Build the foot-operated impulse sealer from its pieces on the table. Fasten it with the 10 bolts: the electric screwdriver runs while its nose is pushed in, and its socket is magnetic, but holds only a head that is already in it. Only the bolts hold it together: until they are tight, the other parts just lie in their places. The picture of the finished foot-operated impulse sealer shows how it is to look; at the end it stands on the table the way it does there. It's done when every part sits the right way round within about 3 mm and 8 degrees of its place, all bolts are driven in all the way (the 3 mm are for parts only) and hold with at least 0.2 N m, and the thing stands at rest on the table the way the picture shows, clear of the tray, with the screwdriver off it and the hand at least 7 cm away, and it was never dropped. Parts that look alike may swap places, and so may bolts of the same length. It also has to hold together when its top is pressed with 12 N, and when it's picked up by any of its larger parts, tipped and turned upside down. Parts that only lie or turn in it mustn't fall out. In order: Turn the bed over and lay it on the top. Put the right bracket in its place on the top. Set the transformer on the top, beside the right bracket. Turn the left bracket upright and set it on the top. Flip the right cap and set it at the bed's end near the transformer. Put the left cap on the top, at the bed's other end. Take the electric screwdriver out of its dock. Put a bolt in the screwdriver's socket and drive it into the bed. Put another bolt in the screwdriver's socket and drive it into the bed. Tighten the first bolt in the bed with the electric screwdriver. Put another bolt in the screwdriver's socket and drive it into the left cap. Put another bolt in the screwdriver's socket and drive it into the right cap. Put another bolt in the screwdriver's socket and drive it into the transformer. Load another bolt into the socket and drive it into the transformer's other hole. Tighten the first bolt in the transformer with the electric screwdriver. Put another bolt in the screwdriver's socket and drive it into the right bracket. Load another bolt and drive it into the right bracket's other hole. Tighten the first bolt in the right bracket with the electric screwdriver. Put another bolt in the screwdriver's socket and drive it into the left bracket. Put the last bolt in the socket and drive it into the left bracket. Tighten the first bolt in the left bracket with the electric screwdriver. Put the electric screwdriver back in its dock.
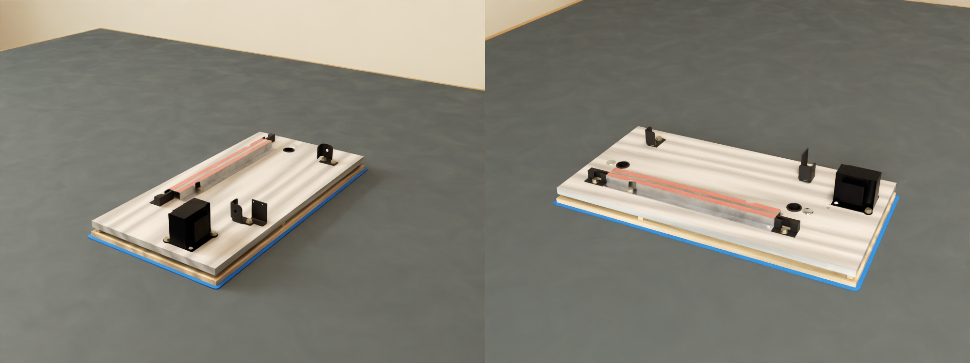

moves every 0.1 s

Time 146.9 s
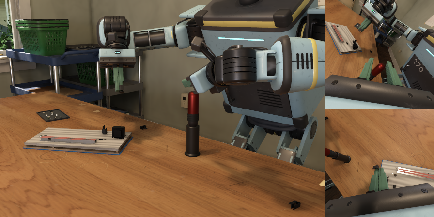C515 R463562512509587451403498477000e453533614 L519546478461530587581466548034e617527433

R455523520512508498500e500497505 L515502493480510519500
R455522519511508499500 L515501493481511519500
R455521519511508500500 L516501492481512519500
R456522520512508500500 L516502492481512518500
R456523520512508500500 L516502492481513517503
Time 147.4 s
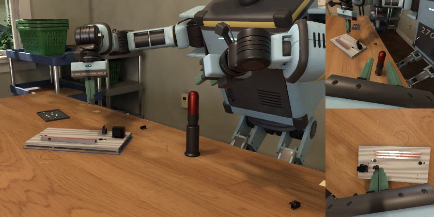C515 R439574523506595470400504492000e453533614 L527547474465547581593514533034e624525432

R456523520511509500500 L515502492481514517500
R456523520511509500500 L515501491482515517495
R456522520511509501500 L516502492482516516500
R456522520511509502500 L516502492482517516500
R457522520511508502500 L516502493482518516500e509493500
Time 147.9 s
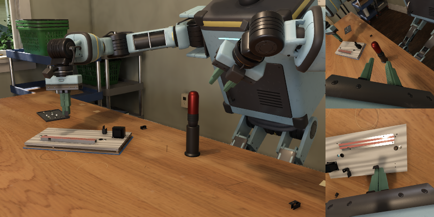C515 R415587534503599490401504510000e452534606 L536548470469564571587549494032e629523432

R461521518510507502500e500500476 L516501492483519515500
R476520510506505502500 L516501492483519514500
R490517503 L516501491483520513500
R498511500 L517502491483521512503
R499503500500500501500 L516501491484521512500
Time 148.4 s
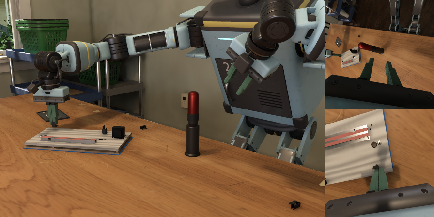C515 R403596539501600500402501517000e453536598 L545548465475577558561559448035e634520432

L516501492485522511496
L516501492485523510500
L516501493485523509500
L517501492485523509500
L517501492485524508500
